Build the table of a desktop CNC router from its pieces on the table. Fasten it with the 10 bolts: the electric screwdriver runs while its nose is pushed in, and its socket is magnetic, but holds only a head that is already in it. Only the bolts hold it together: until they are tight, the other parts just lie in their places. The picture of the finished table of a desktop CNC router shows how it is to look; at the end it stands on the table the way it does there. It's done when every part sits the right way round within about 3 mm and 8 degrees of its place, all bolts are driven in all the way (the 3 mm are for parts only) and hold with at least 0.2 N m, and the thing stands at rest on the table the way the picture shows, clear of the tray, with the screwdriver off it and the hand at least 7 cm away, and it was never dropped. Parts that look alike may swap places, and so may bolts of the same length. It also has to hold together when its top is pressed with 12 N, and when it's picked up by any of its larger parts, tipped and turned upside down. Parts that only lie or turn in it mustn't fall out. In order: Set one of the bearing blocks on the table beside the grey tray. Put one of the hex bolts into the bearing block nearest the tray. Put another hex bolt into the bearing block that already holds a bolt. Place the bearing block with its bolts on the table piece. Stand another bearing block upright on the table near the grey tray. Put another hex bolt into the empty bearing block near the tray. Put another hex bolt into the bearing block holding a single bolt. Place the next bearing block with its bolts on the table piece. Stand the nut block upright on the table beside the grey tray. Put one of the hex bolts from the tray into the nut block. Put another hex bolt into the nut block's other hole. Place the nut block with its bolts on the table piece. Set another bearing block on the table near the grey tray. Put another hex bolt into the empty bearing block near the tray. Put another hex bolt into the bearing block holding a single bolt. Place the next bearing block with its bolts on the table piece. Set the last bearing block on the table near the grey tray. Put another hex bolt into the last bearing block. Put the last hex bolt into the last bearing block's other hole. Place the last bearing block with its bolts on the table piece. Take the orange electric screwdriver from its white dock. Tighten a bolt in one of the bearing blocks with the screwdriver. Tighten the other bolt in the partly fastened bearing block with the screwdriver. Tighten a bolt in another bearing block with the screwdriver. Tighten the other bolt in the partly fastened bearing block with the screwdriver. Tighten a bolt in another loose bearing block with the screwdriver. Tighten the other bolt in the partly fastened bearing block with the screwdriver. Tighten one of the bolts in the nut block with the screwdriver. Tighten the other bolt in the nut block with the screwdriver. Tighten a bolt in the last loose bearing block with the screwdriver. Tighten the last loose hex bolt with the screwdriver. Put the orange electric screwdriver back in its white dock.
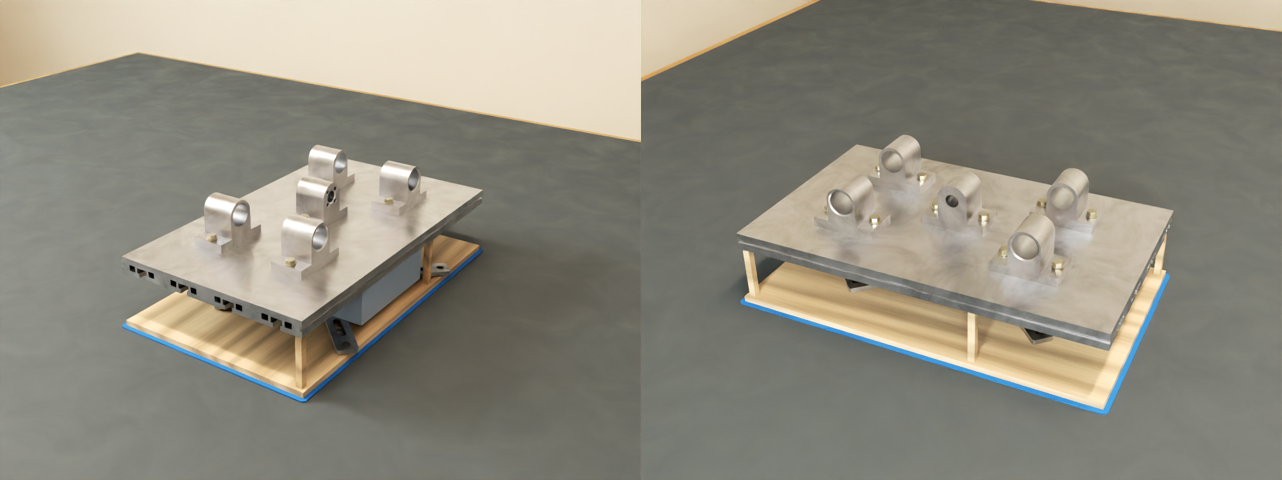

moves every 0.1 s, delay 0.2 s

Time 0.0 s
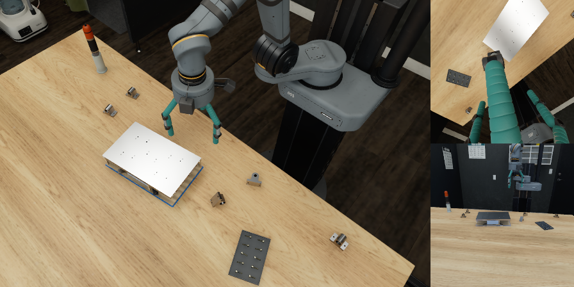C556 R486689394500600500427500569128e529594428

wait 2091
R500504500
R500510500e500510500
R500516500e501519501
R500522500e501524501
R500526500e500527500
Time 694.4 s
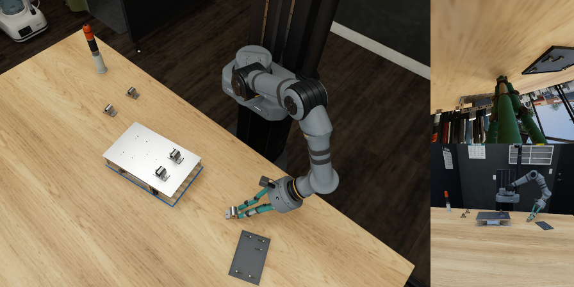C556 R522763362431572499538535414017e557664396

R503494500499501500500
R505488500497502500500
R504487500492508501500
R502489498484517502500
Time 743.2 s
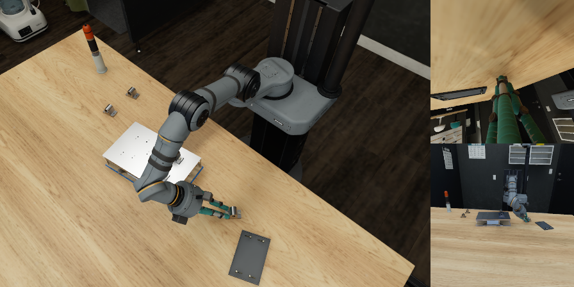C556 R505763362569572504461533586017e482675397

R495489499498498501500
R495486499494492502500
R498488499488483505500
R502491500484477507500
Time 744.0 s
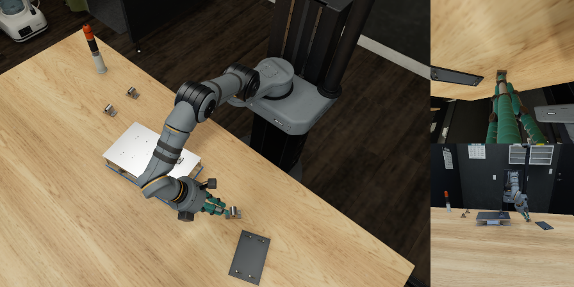C556 R504756362558581508428545553017e489665399

R503495500486471506500
R503495501486470505500
R504495501486470505500
R504496501487470505500
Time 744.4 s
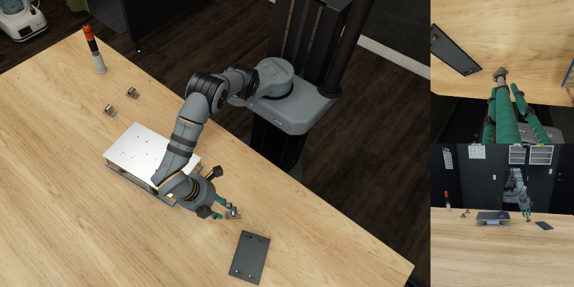C556 R505753361545589511411544506049e496659400

R505497501488470505500
R505498501489470505500
R506498501490470504500
R506498501491469504500
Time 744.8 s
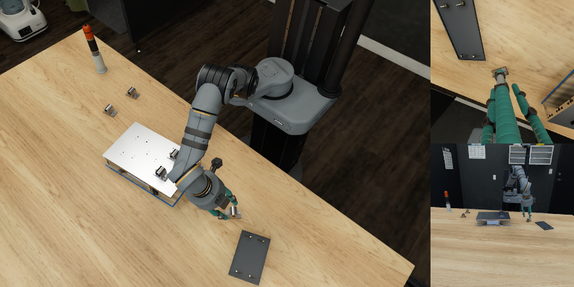C556 R507751362532594510416534457048e503654403

R506499500491468504500
R506499499491468504500
R506499500492469504500
R507499500493469504500
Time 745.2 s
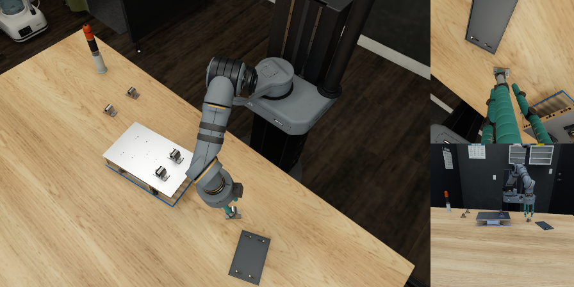C556 R510751362521597509445520419048e508650405

R507500500493468504500
R506500500494468504500
R506499501494468505500
R507499501495468505500
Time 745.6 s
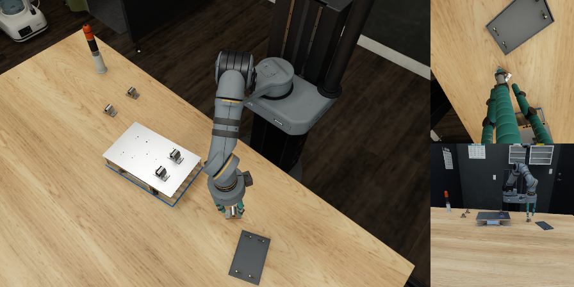C556 R513751362511599506490507401048e513647408

R508500501496468504500
R507503500496471504500
R504508500497479503500
R502510501499488501500
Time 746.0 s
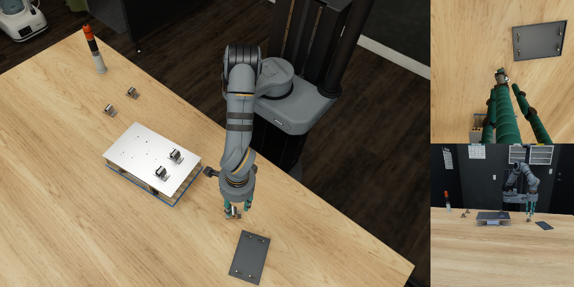C556 R516751362502600501538500407048e518645411

R501508501
R500505500500499500500
hold
hold
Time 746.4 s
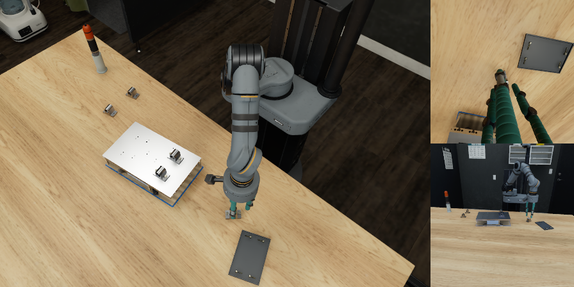C556 R517754362500600500552500415048e518646410

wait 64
R500501500
R501506500
R501511500
R500515500
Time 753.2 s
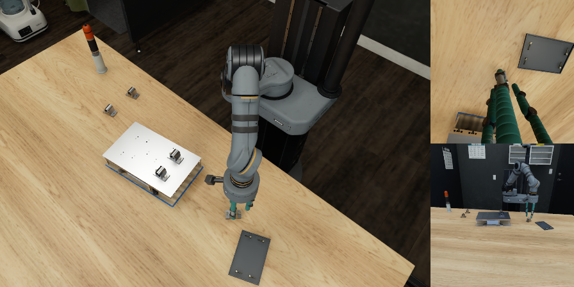C556 R517755362500600500552500415048e518646410

R500516500
R500513500
R499510500
R499505500
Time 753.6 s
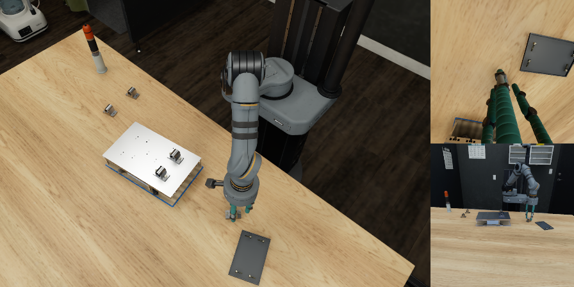C556 R517761362500600500552500415048e518649407

hold
hold
R500500500500500501475
hold
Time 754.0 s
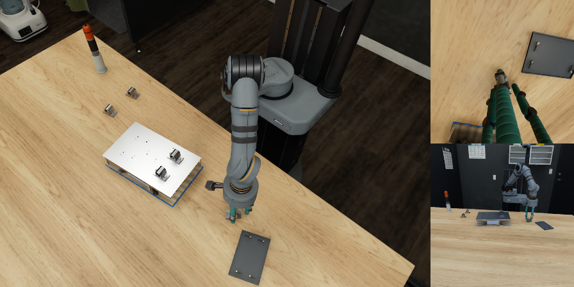C556 R517763362500600500552500415048e518650406

R500500499500500500500
hold
R500500500
hold
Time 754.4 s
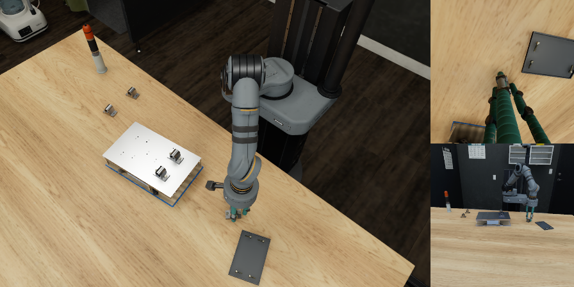C556 R517763362500600500552500415035e518650406

hold
hold
hold
hold
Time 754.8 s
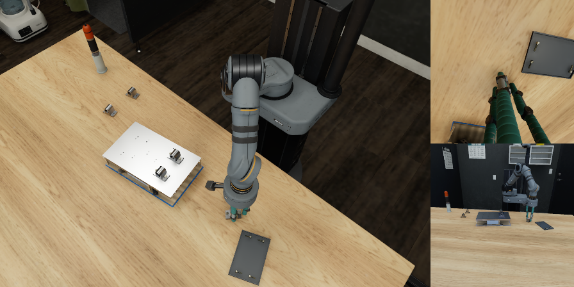C556 R517763362499600500552500415034e518650406

hold
hold
hold
hold
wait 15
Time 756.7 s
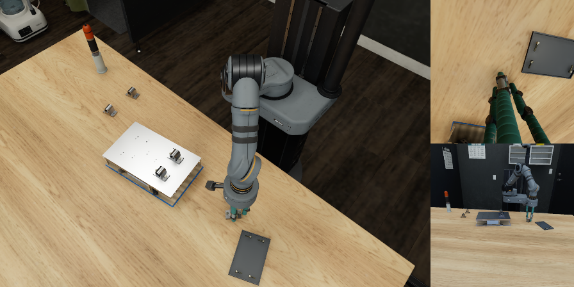C556 R517763362499600500552500415034e518650406

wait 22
R500499500
R500497500
R500493500
R500486500499501500500
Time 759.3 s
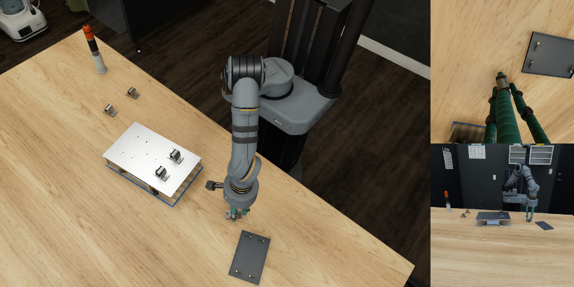C556 R517763362500600500552500415034e518650406

R498475502498506500500
R495463505495515499500
R490458508492524499500
R486460511492529498500
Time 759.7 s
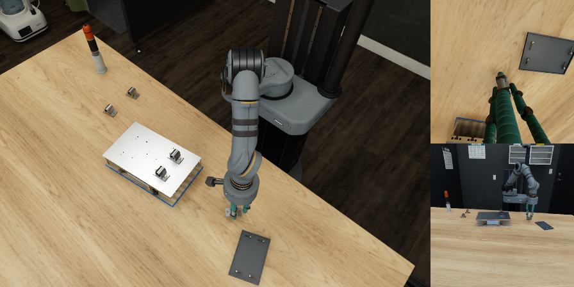C556 R516755363500600497546498411034e518644414

R483466512494531497500
R479475514497533497500
R476482515498533497500
R475488515499533496500
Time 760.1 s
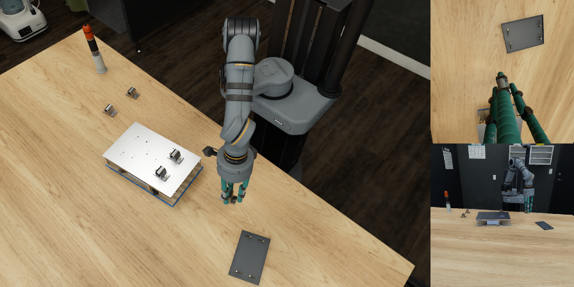C556 R510738368499599486503486401034e515636431

R475491515499533496500e491499516
R476494515500533497500
R477495515500532497500
R477496515500533496500
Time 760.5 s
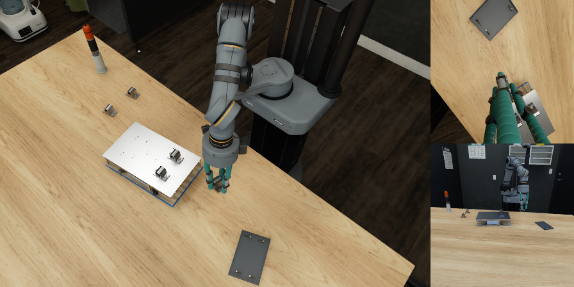C556 R499733374497599485453485413034e512635438

R477497514500533496500
R478497514500533497500
R478498514500533497500
R478499514500533497500
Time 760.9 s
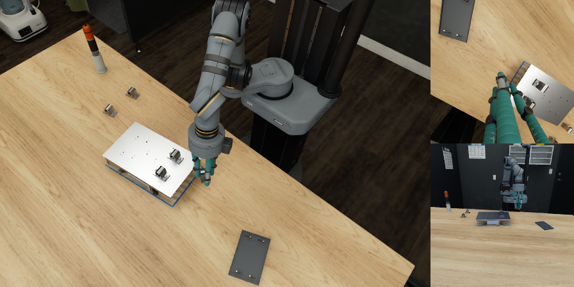C556 R490732380496599487420489441034e510634442

R478500513501532497500
R478500513501533497500
R477500513500533497500
R477499515500533497500
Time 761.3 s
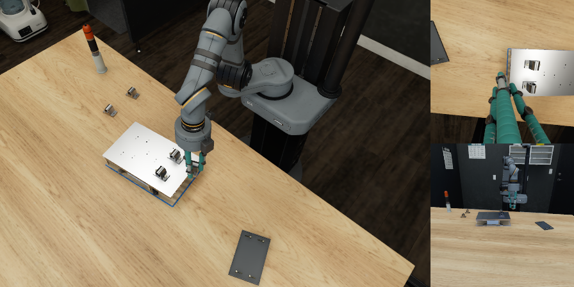C556 R480731387495599489401494488034e507634443

R477499516500533498500
R476500515500533498500
R476501515500532498500
R476501516500533498500
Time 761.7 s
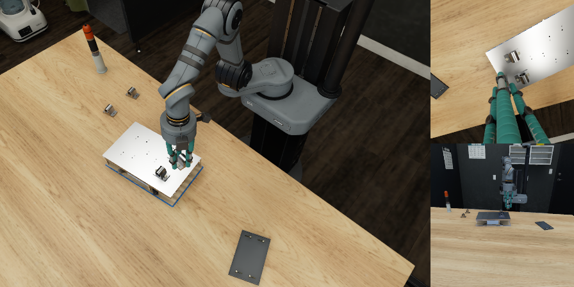C556 R469731394495600492410499543034e503635445

R475502516500533498500
R473502516500533498500
R472502517500533499500
R471502518500533499500e483504504
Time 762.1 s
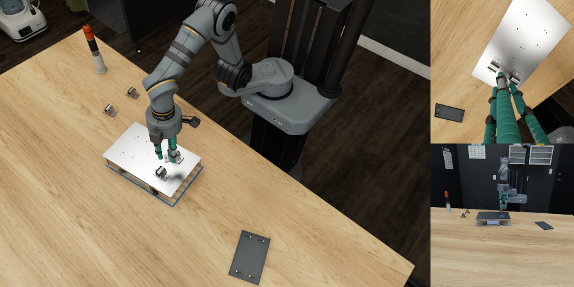C556 R458732401496600495443502582034e498636445

R470506519501532498500
R471516519502530496500
R477522514502524496500
R488521507501513498500
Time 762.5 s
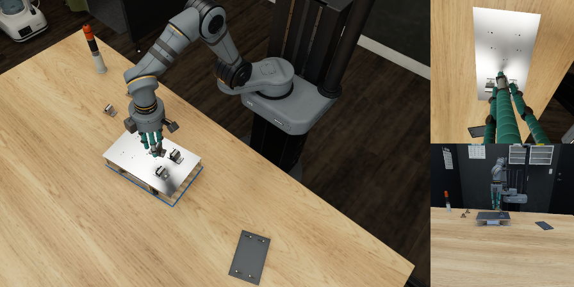C556 R445734409498600498489502599034e489639445

R497516502
R501510500
R501505499
hold
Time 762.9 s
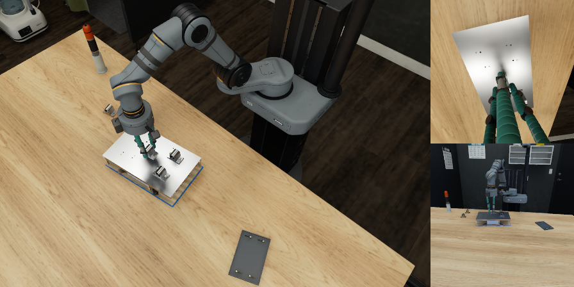C556 R441743412501600499506501600034e484642443

hold
R500499500
hold
hold
hold
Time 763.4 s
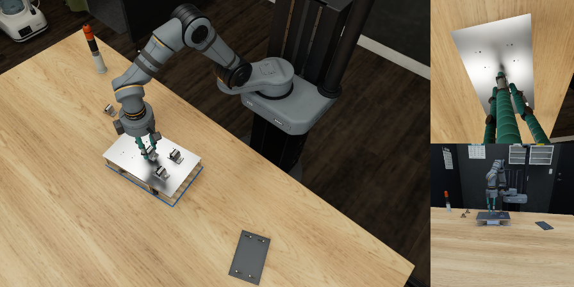C556 R441743412500600499506501600034e484642443

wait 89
R500501500
R500503501500501500500
R501504502
R501504502500501500500
R501504501
R500504500
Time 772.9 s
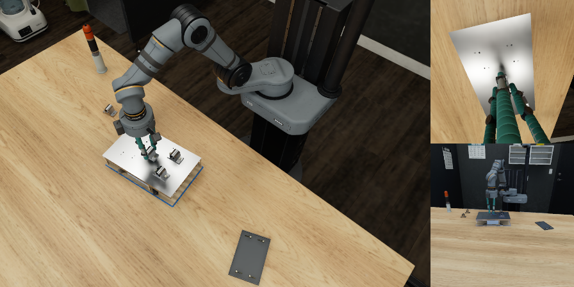C556 R441745413500600499507501600034e483642443

R500503500
R500502500
R500502500
R500502500
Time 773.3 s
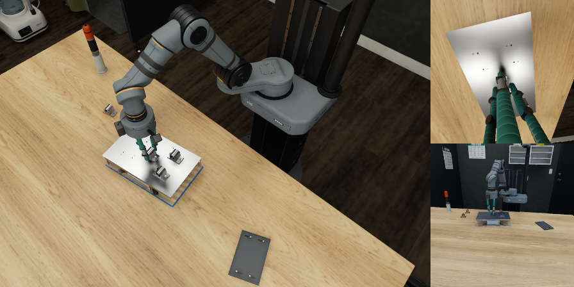C556 R441746413500600499507501600034e483643443

R500502500
R500502500
hold
R500500500
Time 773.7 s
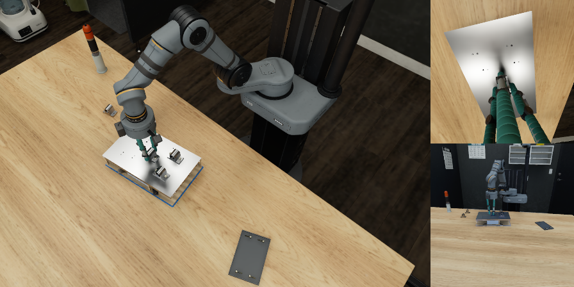C556 R441747413500600499507501600034e483643442

hold
hold
hold
hold
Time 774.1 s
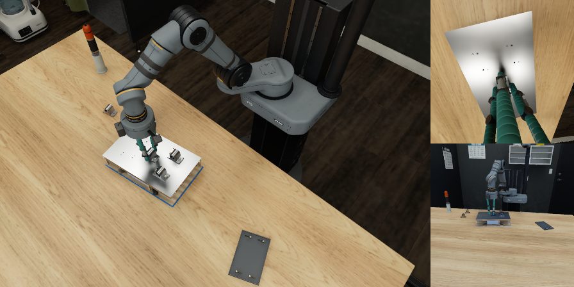C556 R441747413500600499507501600034e483643442

hold
hold
hold
hold
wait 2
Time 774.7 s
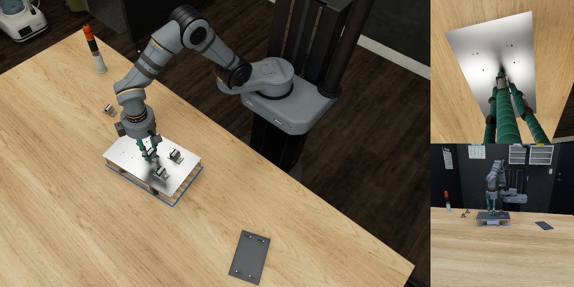C556 R441747413500600499507501600034e483643442

hold
hold
hold
hold
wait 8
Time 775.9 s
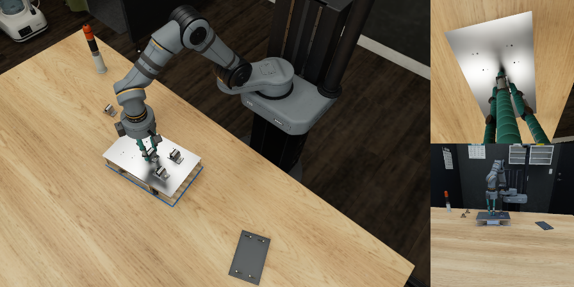C556 R441747413500600499507501600034e483643442

hold
hold
hold
hold
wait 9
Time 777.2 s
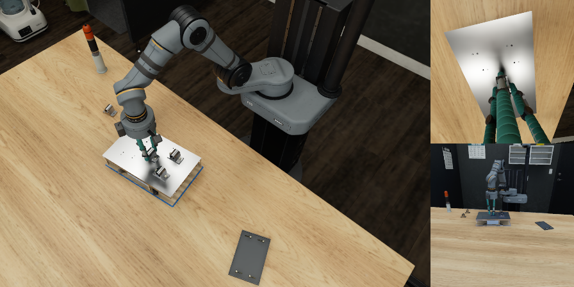C556 R441747413500600499507501600034e483643442

hold
hold
hold
hold
hold
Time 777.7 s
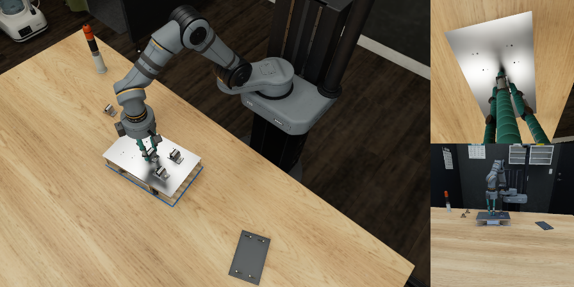C556 R441747413500600499507501600034e483643442

hold
hold
hold
hold
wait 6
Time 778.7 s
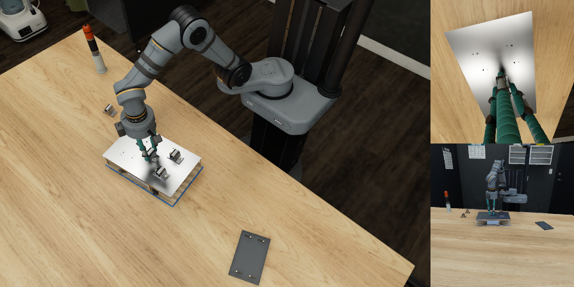C556 R441747413500600499507501600034e483643442

hold
hold
hold
hold
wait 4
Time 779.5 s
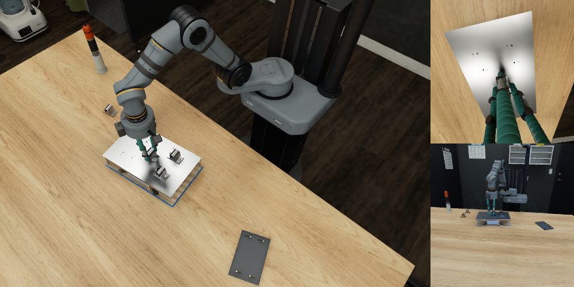C556 R441747413500600499507501600034e483643442

hold
hold
hold
hold
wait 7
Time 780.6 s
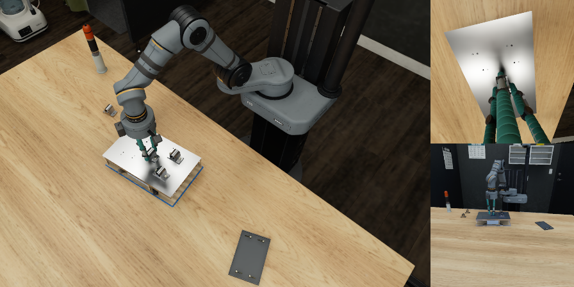C556 R441747413500600499507501600034e483643442

hold
hold
hold
hold
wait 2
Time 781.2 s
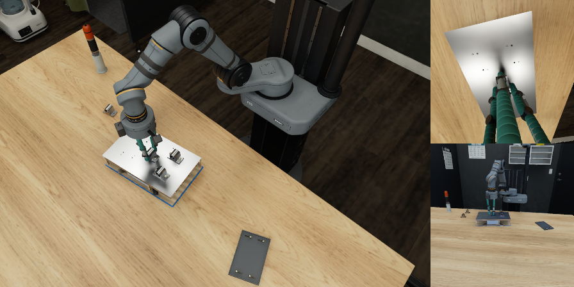C556 R441747413500600499507501600034e483643442

hold
hold
hold
hold
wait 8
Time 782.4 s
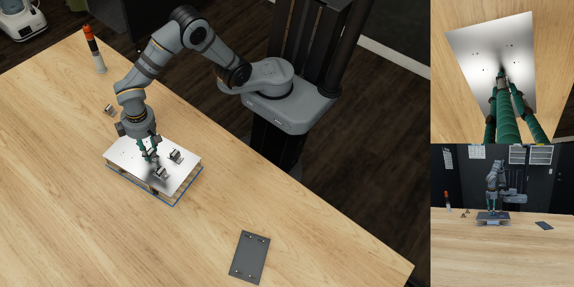C556 R441747413500600499507501600034e483643442

hold
hold
hold
hold
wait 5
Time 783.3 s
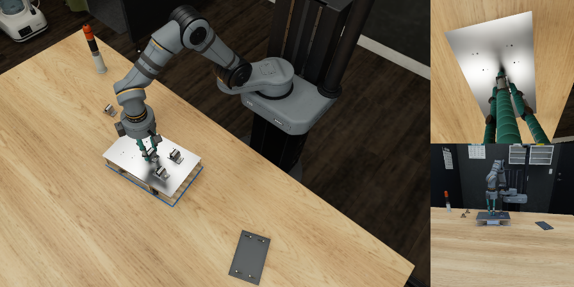C556 R441747413500600499507501600034e483643442

hold
hold
hold
hold
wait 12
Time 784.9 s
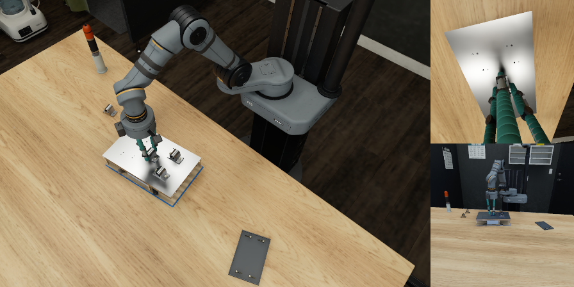C556 R441747413500600499507501600034e483643442

hold
hold
hold
hold
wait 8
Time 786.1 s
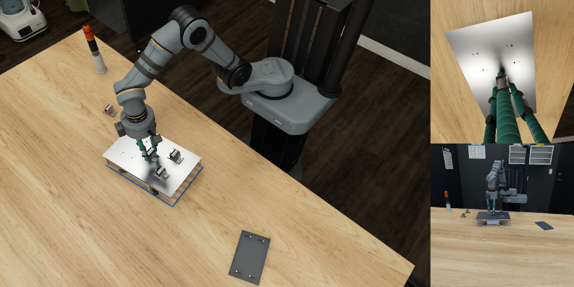C556 R441747413500600499507501600034e483643442

hold
hold
hold
hold
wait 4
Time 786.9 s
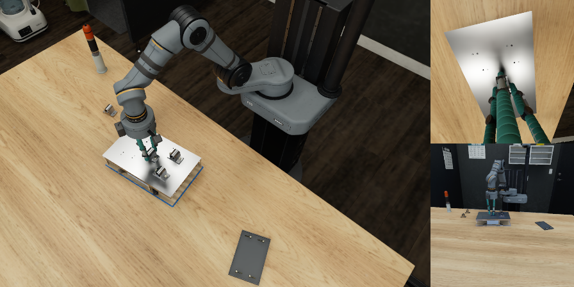C556 R441747413500600499507501600034e483643442

hold
hold
hold
hold
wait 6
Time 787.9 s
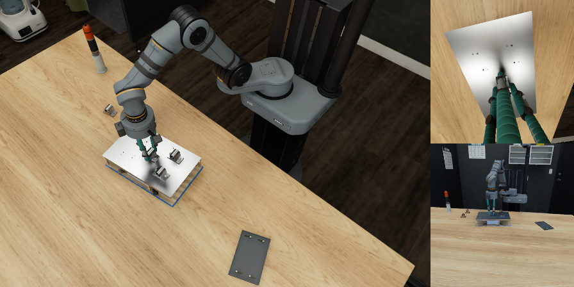C556 R441747413500600499507501600034e483643442

hold
hold
hold
hold
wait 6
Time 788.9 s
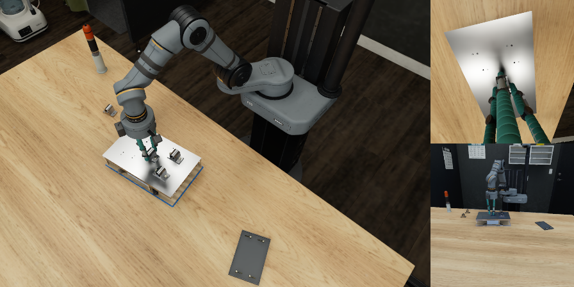C556 R441747413500600499507501600034e483643442

hold
hold
hold
hold
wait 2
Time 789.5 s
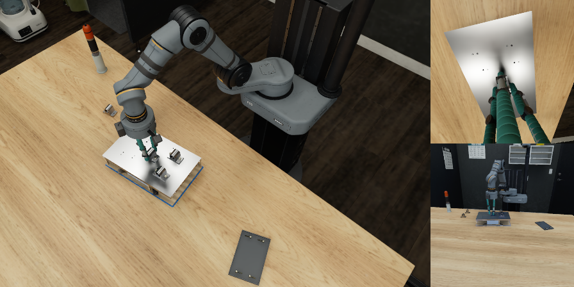C556 R441747413500600499507501600034e483643442

hold
hold
hold
hold
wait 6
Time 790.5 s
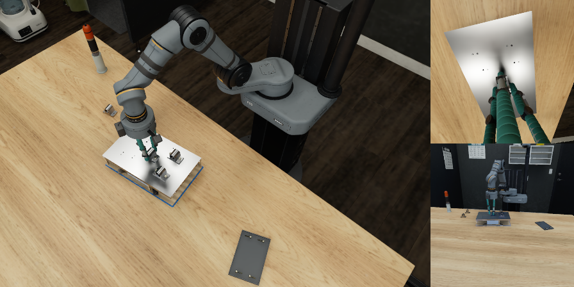C556 R441747413500600499507501600034e483643442

hold
hold
hold
hold
hold
